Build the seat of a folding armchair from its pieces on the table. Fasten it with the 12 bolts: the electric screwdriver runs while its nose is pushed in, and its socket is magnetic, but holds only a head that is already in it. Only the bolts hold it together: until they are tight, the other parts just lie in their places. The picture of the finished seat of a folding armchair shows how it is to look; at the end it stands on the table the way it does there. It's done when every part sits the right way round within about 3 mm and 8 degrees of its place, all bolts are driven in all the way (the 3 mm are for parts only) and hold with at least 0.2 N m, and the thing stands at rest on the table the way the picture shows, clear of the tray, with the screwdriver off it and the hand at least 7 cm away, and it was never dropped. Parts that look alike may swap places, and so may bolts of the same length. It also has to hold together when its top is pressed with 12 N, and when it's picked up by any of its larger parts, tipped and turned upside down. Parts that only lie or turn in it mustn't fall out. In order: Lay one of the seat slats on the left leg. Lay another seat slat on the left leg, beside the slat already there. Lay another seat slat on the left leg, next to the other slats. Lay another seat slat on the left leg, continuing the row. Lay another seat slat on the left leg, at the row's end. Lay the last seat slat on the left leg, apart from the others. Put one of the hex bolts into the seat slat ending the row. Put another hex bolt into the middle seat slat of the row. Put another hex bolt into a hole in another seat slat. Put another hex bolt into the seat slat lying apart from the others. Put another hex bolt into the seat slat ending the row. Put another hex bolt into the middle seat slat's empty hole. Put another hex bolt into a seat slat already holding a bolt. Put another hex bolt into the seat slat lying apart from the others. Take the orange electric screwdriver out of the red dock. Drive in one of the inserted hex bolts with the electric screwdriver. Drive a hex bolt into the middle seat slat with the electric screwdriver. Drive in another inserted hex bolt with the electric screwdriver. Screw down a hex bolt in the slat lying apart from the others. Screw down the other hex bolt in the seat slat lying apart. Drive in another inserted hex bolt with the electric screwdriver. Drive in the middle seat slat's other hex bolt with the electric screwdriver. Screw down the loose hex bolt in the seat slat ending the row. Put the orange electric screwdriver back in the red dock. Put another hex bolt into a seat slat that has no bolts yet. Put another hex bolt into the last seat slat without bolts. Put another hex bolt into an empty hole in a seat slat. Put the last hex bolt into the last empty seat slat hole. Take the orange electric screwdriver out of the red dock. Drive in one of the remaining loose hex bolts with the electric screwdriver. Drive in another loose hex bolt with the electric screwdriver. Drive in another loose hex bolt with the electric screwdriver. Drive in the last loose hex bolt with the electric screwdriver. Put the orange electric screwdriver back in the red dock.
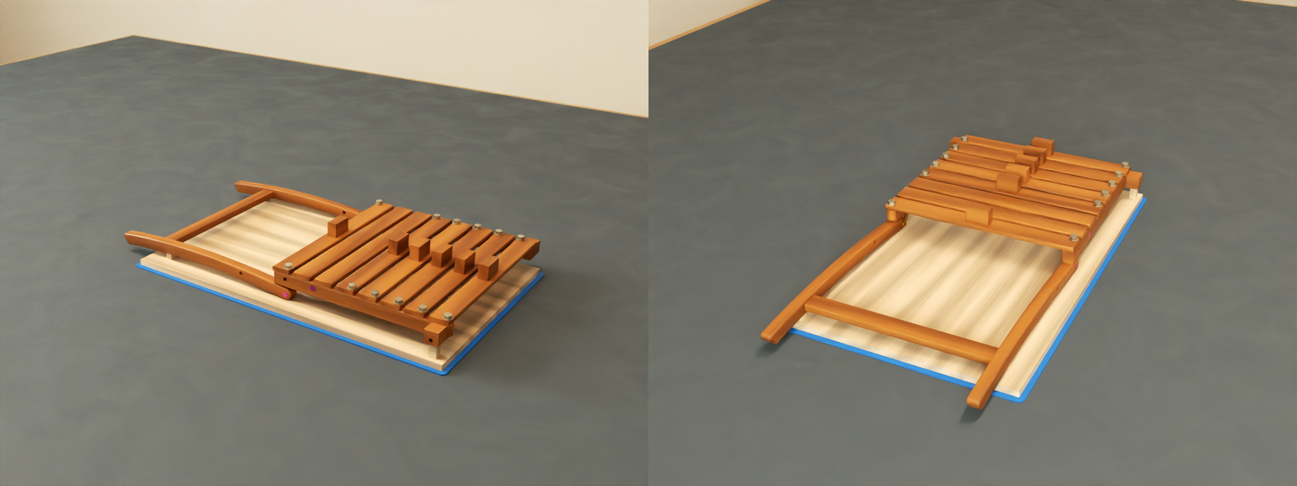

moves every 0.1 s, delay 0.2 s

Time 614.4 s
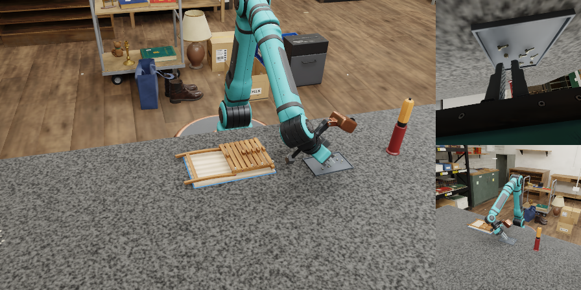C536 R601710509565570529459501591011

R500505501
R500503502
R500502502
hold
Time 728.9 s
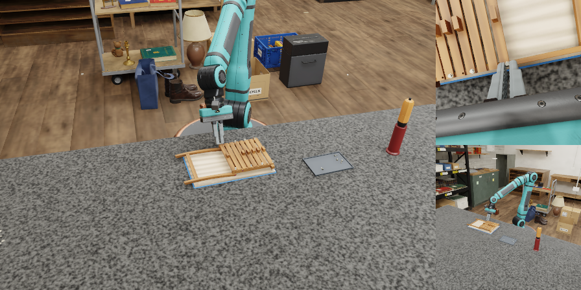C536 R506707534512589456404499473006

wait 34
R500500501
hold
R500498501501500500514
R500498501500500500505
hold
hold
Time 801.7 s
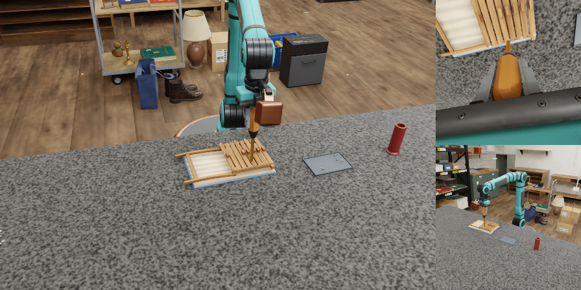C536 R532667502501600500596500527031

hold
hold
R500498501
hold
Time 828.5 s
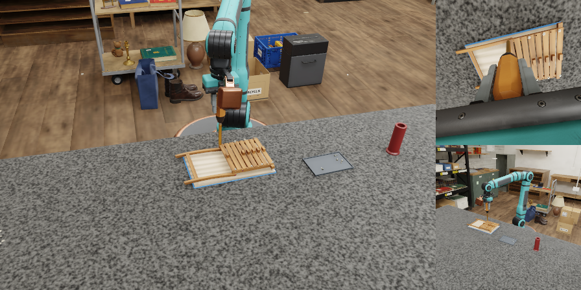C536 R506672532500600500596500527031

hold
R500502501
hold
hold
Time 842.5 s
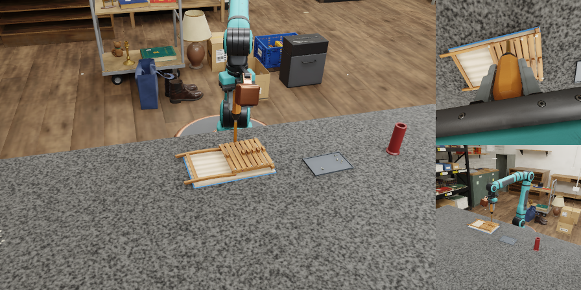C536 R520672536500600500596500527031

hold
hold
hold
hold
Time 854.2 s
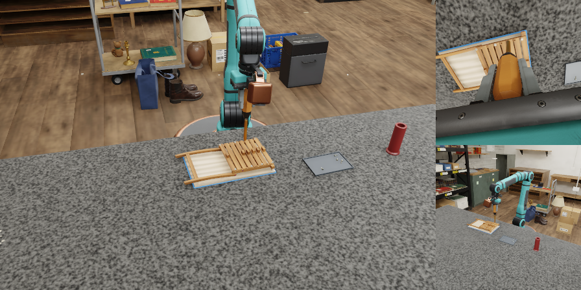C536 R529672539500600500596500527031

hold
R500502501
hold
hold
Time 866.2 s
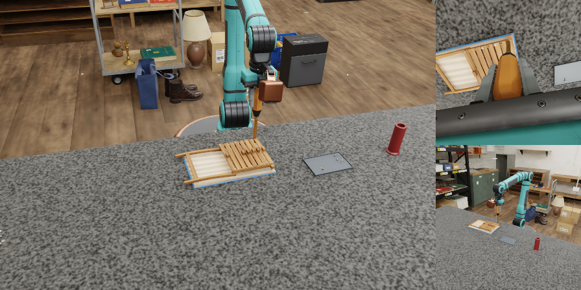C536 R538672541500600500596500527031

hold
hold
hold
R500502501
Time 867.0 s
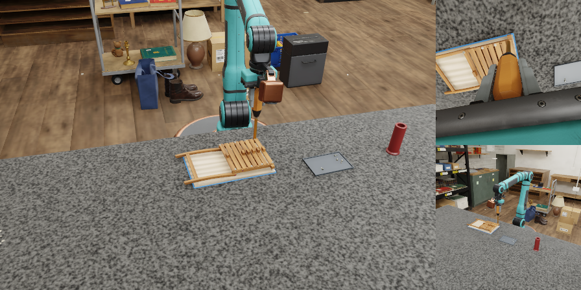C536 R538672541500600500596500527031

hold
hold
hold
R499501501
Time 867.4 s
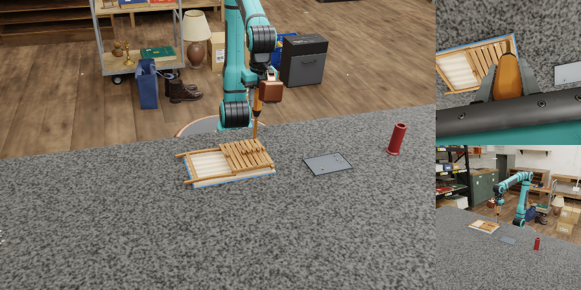C536 R538672541500600500596500527031

hold
hold
R500501501
hold
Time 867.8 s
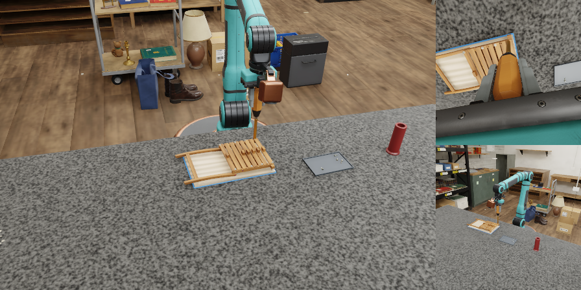C536 R538672541500600499596500527031

hold
hold
hold
hold
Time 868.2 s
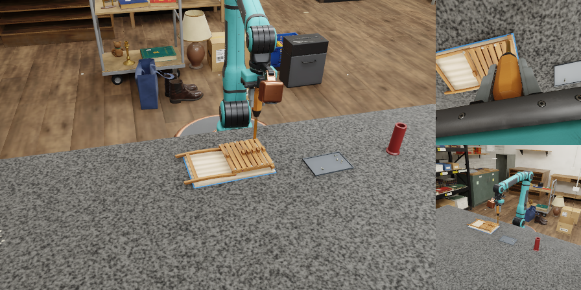C536 R538672541500600499596500527031

hold
hold
R500502501
hold
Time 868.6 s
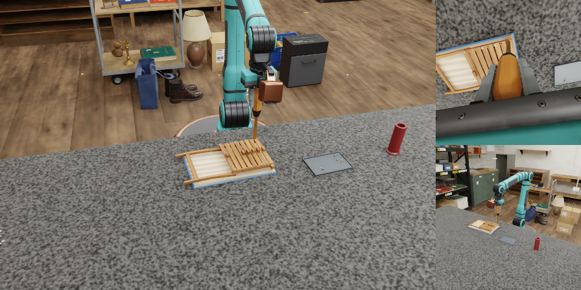C536 R538672541500600499596500527031

hold
hold
R499502501
hold
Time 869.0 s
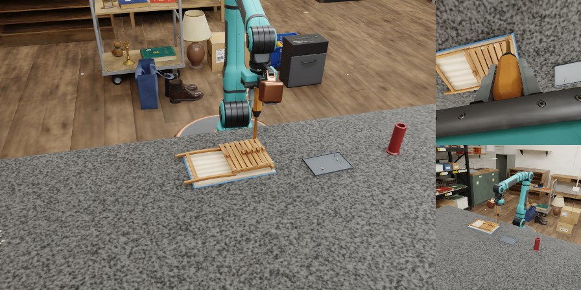C536 R538672541500600499596500527031

hold
R500501500
hold
hold
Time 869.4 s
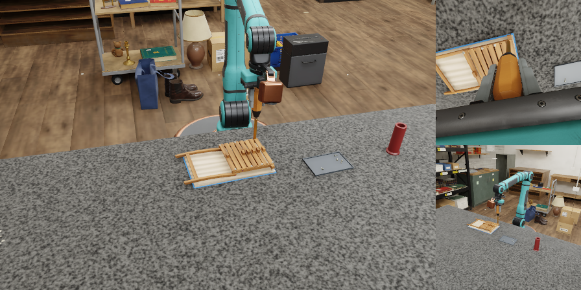C536 R538672541500600499596500527031

hold
hold
R500502501
hold
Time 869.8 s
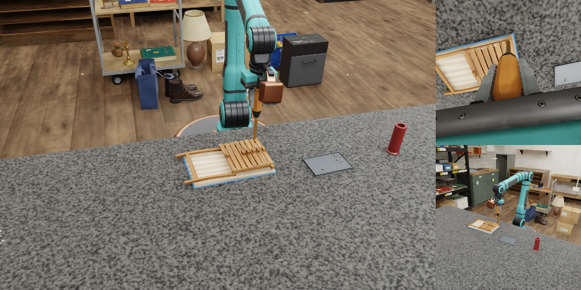C536 R538672541500600500596500527031

hold
hold
hold
hold
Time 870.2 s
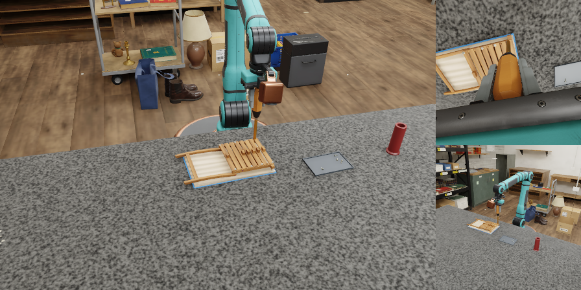C536 R538672541500600500596500527031

hold
hold
R499502501
hold
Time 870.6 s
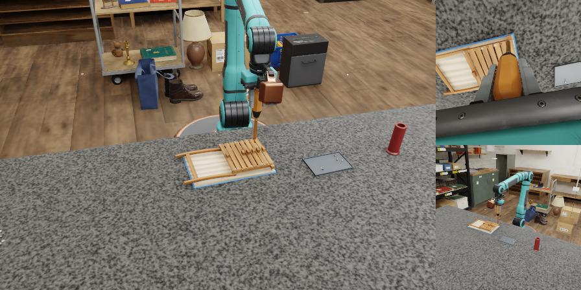C536 R538673541500600500596500528031

hold
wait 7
R500493500
R500479500
R500476500
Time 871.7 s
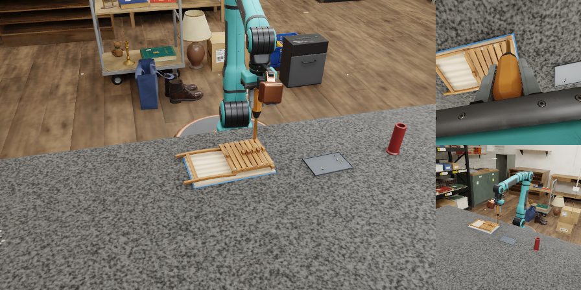C536 R538673541500600500596500527031

hold
hold
hold
hold
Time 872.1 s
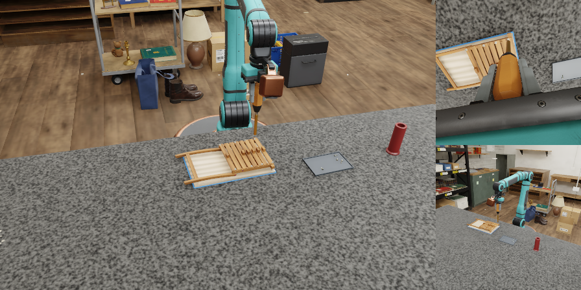C536 R538666541500600500596500527031

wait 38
R502493501
R508482501
R521474500
R540476498
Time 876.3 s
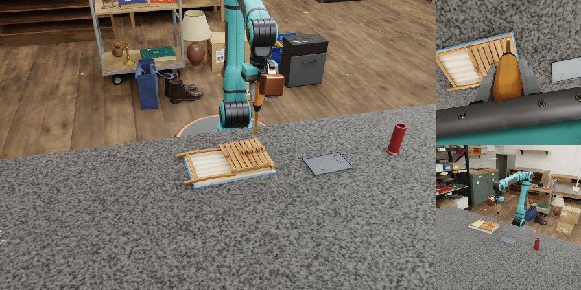C536 R539664541500600500596500527031

R555483497
R562488497
R563489498
R562490499
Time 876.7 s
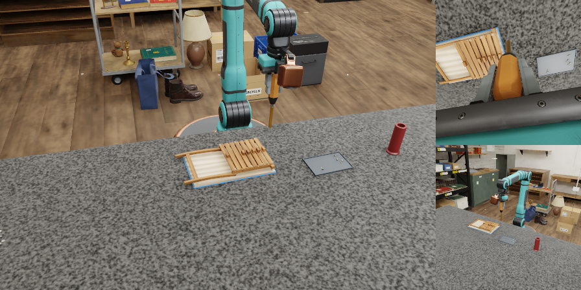C536 R554658540499600499596501527031

R562492499
R562491497
R562491496
R563490496
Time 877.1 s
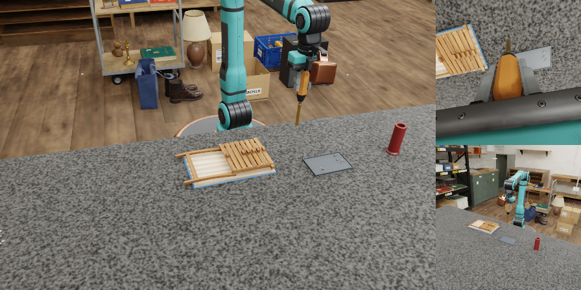C536 R581655538499600499596501527031

R563490497
R561491497
R560492497
R560491497
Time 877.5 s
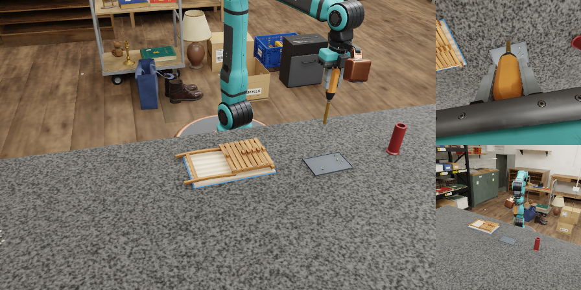C536 R604651537499600499596501527031

R562490497
R563489497
R564489496
R564488496
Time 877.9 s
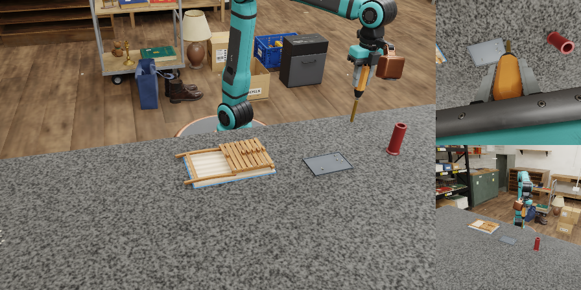C536 R624649535499600499596501527031

R563488496
R562490495501500499500
R556494495
R544502496
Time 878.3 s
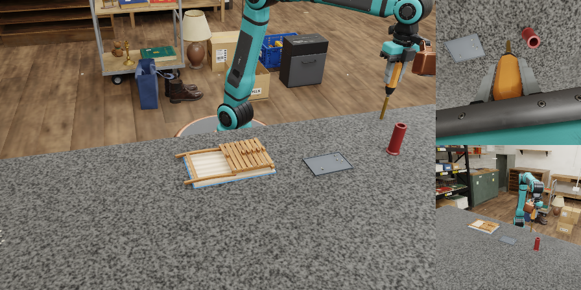C536 R651645533500600499596501527031

R529509499
R513517501
R503524501
R499529501
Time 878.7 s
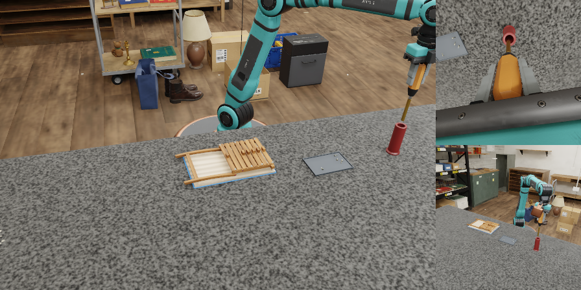C536 R665648532500600500596500527031

R498532502
R498534502
R498535501
R498534500
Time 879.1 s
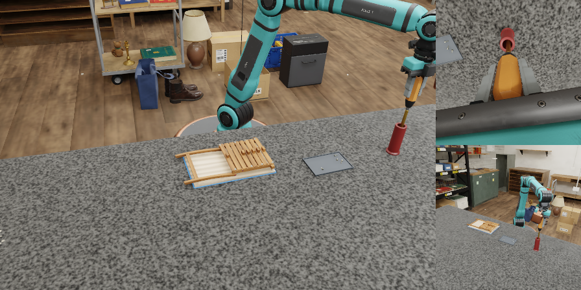C536 R665659533500600500596500527031

R498533500
R498528500
R498521501
R498512501
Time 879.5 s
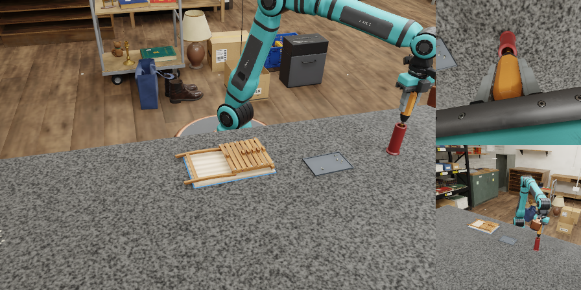C536 R665674533500600500596500527031

R498505501
R499501500
R500501501500500500525
hold
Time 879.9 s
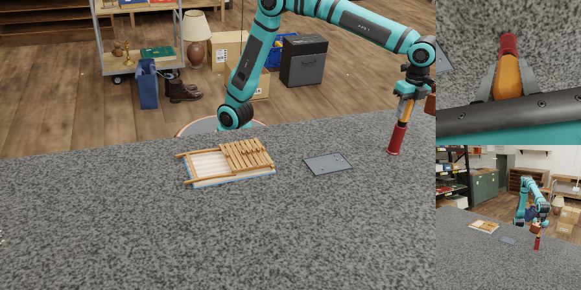C536 R664678533500600499596500527031

hold
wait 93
R499498500
R498489500
R498478500
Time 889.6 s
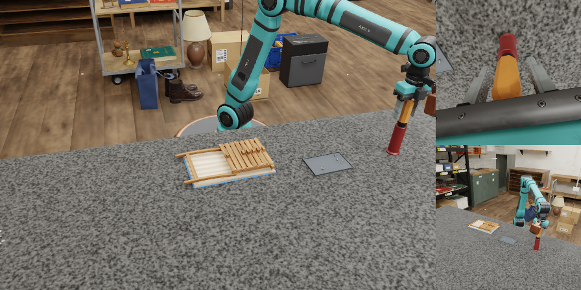C536 R665679533500600499596500527056

R498466500
R498459500
R499456500
R498455501500500500496
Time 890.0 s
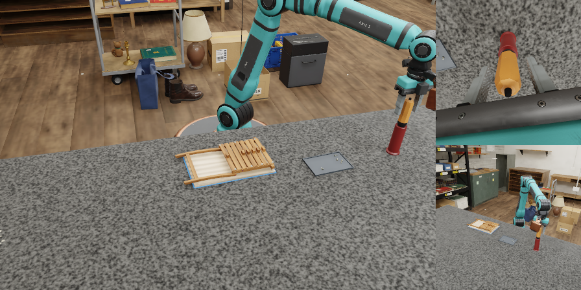C536 R664670533500600499596500527056

R495460500500498500500
R488465497500496500485
R473475492500492500500
R456483489500487500487
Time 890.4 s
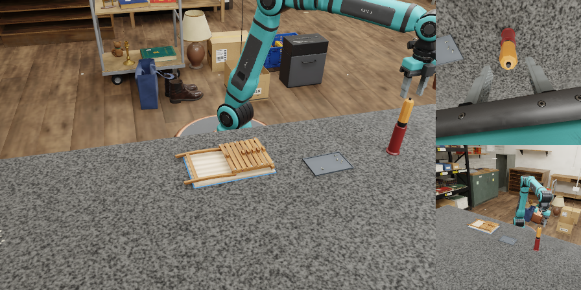C536 R663655533500600499596500529042

R445493486500484500500
R443500485500483500496
R449516485500485500500
R455531488500487500500
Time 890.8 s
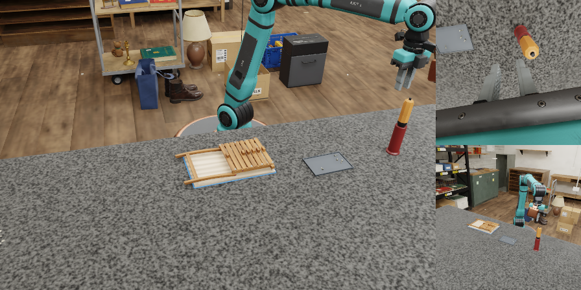C536 R648649528500600500590500544021

R462544491499490500500
R467549492499492501500
R471552492499492501500
R473554492500492500500
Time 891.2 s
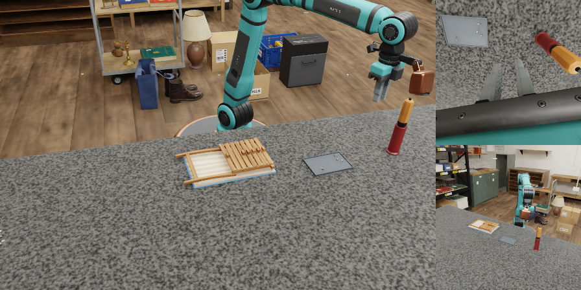C536 R633659524501600500582499557021

R474555493500493500500
R475554493499493500500
R475552494499493500500
R475551494500492500500
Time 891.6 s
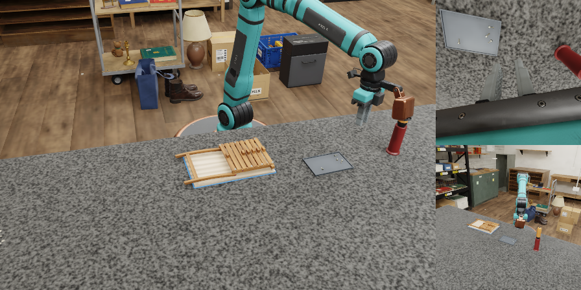C536 R621683521500600500575500566021

R478545495500494500500
R484538496499495500500
R491523498
hold
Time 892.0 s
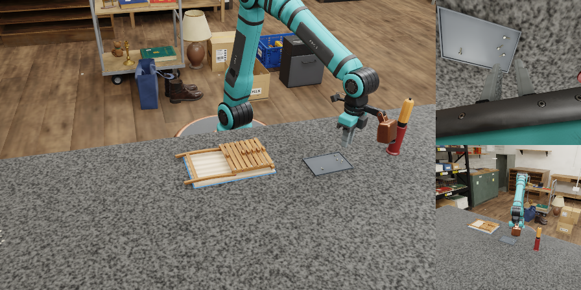C536 R613702519500600500569500573021

R499500501
hold
hold
hold
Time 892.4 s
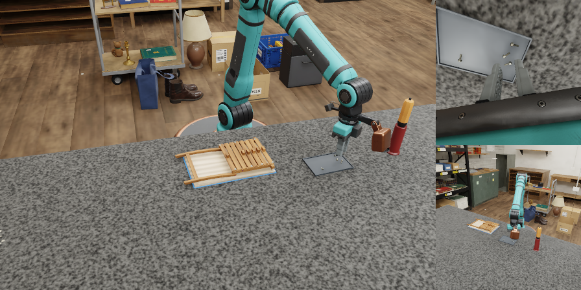C536 R611706518500600499568500574021

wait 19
R499505501
R497513501500501500500
R497519501
R497520502
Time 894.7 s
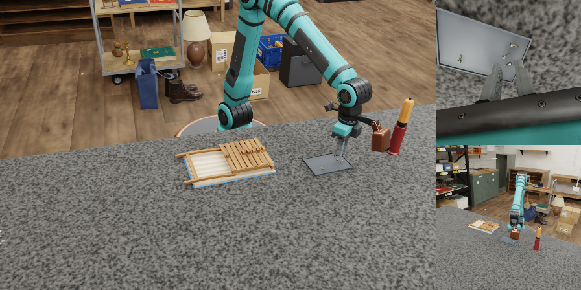C536 R611707518500600499568500574021

R499515502500501500500
R499508502
R499503501
hold
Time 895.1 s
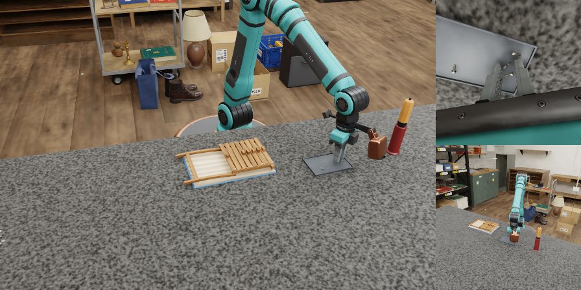C536 R611714519500600500569500573021

R499500500500500500479
hold
R499500501
hold
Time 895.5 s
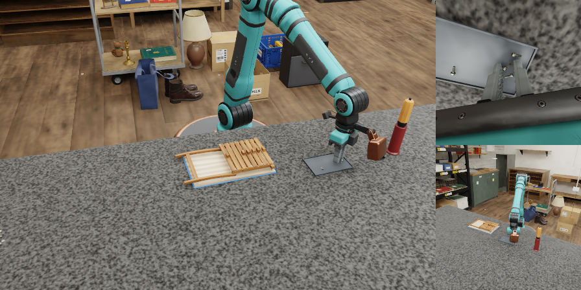C536 R611714519500600500569500573013

hold
hold
hold
hold
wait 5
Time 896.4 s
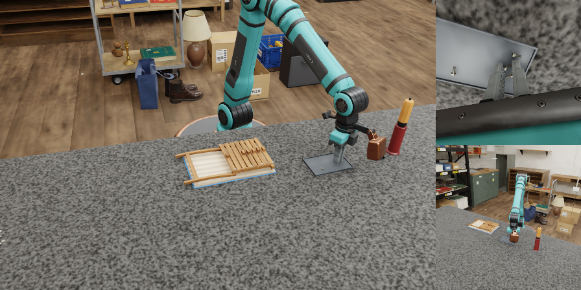C536 R610714519500600500569500573013

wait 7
R499499501
R494493499
R489487498
R485491496
R484502497
R489508498
R495506500
